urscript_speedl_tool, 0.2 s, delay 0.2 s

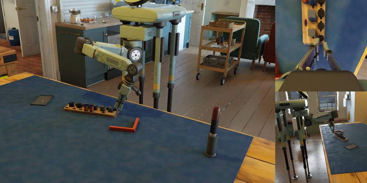R -91 656 1419, -35 93 8, 24 1 97, 9. Base. Camera 707, 1 37 93, 100 -2 0

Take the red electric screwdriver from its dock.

speedl(in_tool([0.015, -0.002, -0.039, 0.00, 0.00, 0.00]), a=5)
rq_move(235)
set_base([0.000, 0.000, 0.00])
